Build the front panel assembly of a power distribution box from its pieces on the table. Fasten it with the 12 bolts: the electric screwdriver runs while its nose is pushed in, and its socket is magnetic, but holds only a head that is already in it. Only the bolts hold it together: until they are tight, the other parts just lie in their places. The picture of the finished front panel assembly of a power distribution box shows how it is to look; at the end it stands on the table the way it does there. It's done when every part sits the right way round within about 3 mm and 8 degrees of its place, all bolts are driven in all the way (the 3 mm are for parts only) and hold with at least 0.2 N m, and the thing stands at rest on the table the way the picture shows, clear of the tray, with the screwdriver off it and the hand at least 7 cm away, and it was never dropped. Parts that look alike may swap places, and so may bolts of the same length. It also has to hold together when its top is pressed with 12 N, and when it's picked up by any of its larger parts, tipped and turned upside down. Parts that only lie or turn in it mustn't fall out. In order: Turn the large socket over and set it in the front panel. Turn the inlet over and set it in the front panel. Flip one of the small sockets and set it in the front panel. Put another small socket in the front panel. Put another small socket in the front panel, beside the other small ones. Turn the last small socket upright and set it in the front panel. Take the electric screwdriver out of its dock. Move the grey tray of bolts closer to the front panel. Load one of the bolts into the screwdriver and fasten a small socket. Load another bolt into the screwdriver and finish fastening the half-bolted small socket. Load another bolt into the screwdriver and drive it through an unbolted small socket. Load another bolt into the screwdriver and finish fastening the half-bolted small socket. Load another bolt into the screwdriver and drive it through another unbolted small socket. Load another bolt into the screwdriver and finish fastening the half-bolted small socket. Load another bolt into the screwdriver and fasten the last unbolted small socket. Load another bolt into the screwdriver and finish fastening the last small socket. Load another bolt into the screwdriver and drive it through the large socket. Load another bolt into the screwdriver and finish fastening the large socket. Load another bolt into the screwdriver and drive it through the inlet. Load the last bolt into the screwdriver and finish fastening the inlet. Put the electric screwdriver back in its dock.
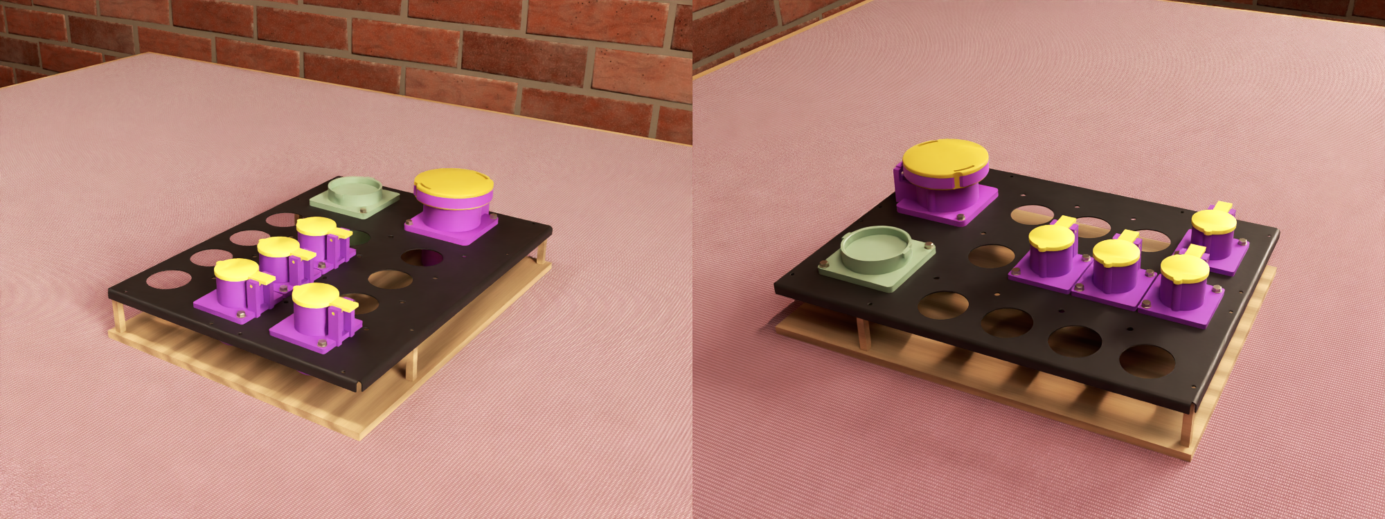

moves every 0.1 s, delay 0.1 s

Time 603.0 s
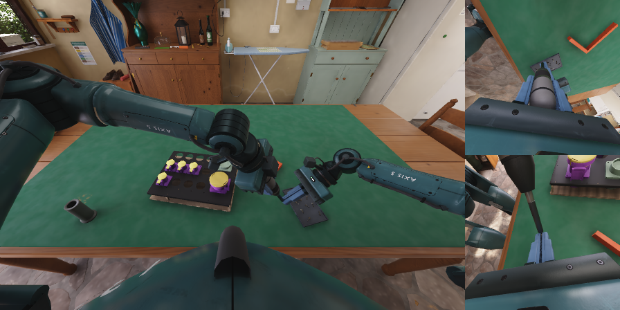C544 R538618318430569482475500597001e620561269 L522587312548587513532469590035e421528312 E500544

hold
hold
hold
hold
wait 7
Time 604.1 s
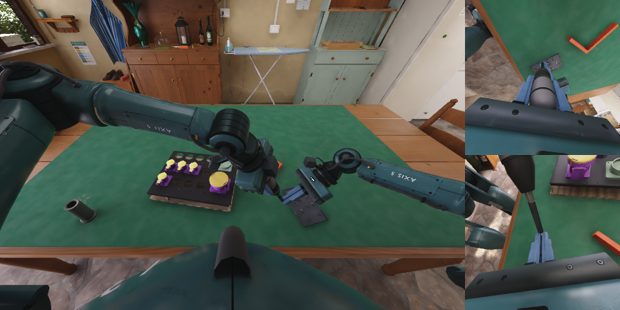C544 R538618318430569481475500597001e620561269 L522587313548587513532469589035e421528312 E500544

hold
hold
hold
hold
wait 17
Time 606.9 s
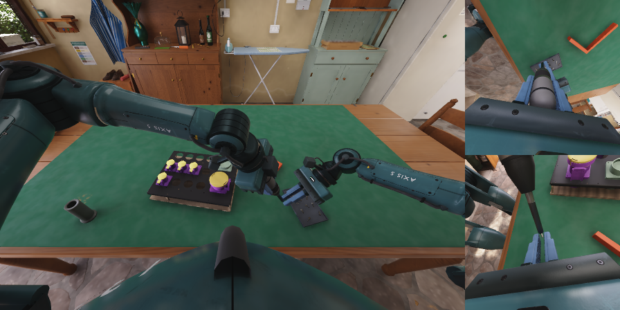C544 R538618318430569481475500597009e620562270 L522587313548587513532469589035e421528312 E500544

hold
R502499500
R504498500499501498500 L499498500
R505497501497503496500 L498496500
R507498500495507494500 L495493501501501500500
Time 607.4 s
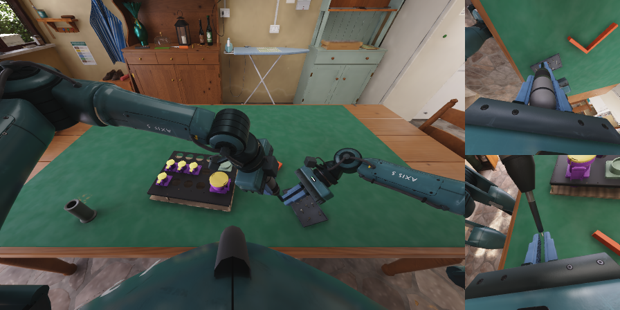C544 R539618318431570482476502597009e620561269 L522587313548587513532469589035e420527312 E500544

R509500500493510491500 L492489502501502501500
R511502499491513487500 L487486507501504503500
R511504499489516484500 L481483514502507505500
R511506498489519483500 L473483522503510508500
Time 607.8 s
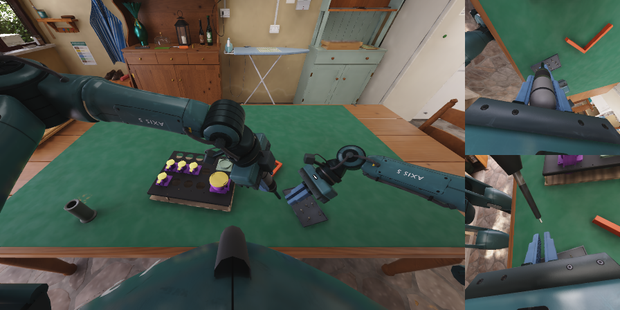C544 R543618318439578484493515599009e621558269 L517583315546588512537469587035e416525311 E500544

R511507498489520482500 L466484527504514510500
R511507498490521482500 L461487531505516511500
R511506498491522483500 L458490535505517512500
R511506498492523483500 L458493537504518512500
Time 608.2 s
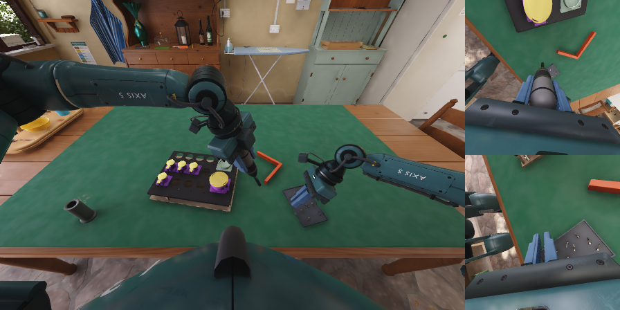C544 R547621317454588486523527594009e621556270 L505577325536593510555470578035e410523308 E500544

R512506498493524483500 L457496538503519512500
R511506498495523483500e498495507 L457499538502519512500
R511506497496524483500 L456501538501519512500e498499499
R511506498497524484500 L458503536501519512500
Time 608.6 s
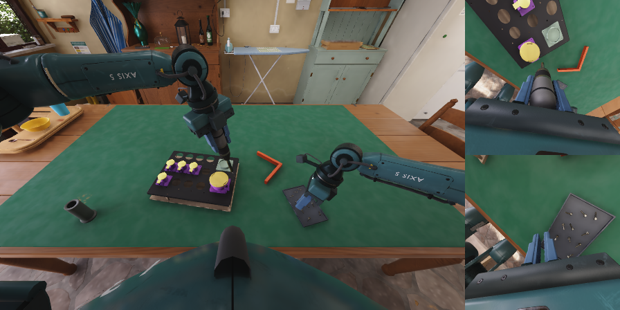C544 R553623316475596490563524574009e621553273 L484575342520598505581481556035e406523306 E500544

R512505498499524485500 L460506534501519511500
R511507498500522486500 L464512531500517510500
R509508499500519488500 L470515527499514508500
R507510499500515490500 L477516520500510506500
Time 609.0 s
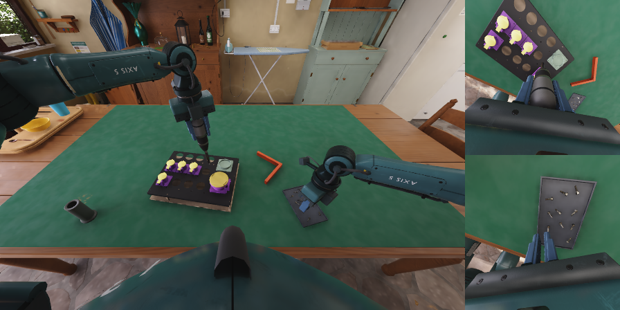C544 R557626315492599494585510552009e620554274 L470579355507600502593493536035e407525307 E500544

R505509499501511493500 L486515513500507504500
R502508498501507496500 L493512508500504503500
R501507499500503498500 L498509503
R501505500 L500504500
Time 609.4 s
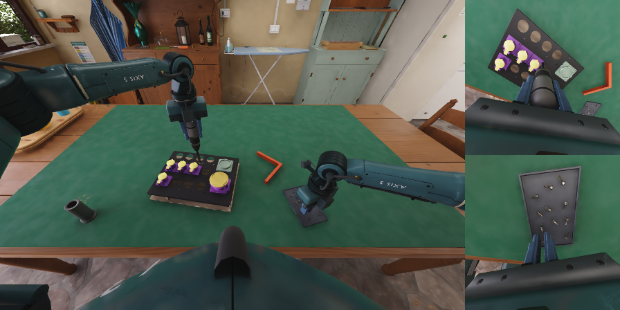C544 R559630315502600495593500536009e618556277 L462586361500600500597500525035e409529309 E500544

L500501500
L500499500
hold
hold
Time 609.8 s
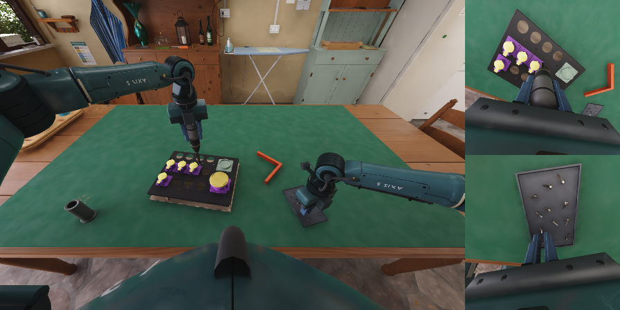C544 R560631315502600495593500536009e618557277 L462587361500600500597500525035e409529309 E500544

hold
hold
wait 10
R500501499500501500500
R500503499500503500500
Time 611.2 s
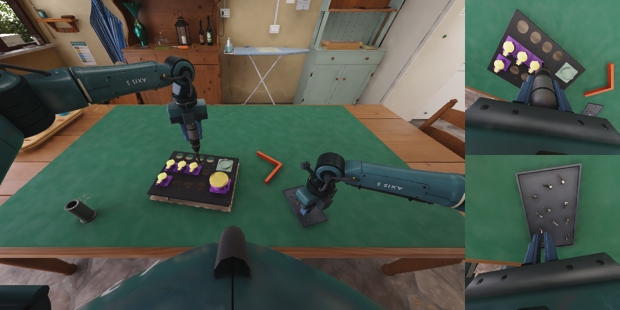C544 R560631315502600495594500535009e618557277 L462587361500600500597500525035e409529309 E500544

R500505499500504500500
R500505500500503500500
R500504500
R500504500
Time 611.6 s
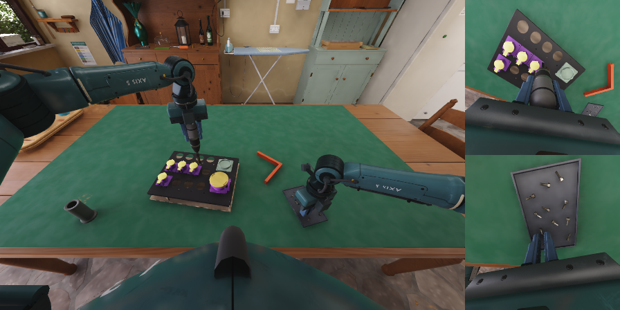C544 R560633314502600495595500532009e617557277 L462587361500600500597500525035e409529309 E500544

R500504500
R500503500
R500502500
hold
